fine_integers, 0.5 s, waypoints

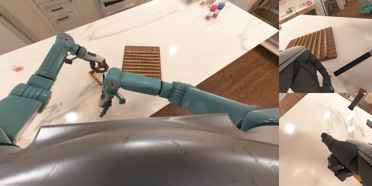R 275 145 20, -12 -19 -98, -22 96 -16, 0, tips 65 95 79, 22 38 60, 5 36 57. L 490 201 52, -32 -8 -94, -24 97 0, 0, tips 18 -39 106, 19 -51 108, 6 -45 63. Base. Head -4 68. Camera 136 -4 549, 37 -3 -93, -7 -100 0
27477,14538,2037,3171,-29720,2605,0,6542,9473,7937,2226,3796,5980,479,3566,5695,49044,20056,5220,3353,-27827,632,0,1783,-3854,10596,1923,-5098,10764,642,-4495,6290,0,0,0,-678,11861

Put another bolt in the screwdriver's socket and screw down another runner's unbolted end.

27927,14648,2056,3189,-29769,2539,0,6348,9592,7905,2197,4050,5973,509,3957,5589,49043,20067,5237,3386,-27956,662,15,1780,-4408,10359,2025,-4587,10440,640,-4496,6368,-4,30,1,-671,11861
